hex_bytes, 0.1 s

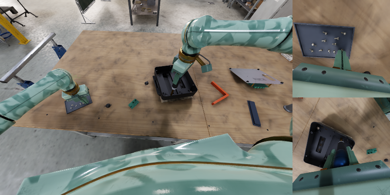R 154 365 320, -1 100 0, -66 0 -75, 34. L -370 528 284, 0 100 0, 93 0 36, 2. Base. Head -11 59. Camera 543, 0 86 51, 100 0 0

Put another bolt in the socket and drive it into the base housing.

800800800800800800FEF800800800800800800FFF800800800800800
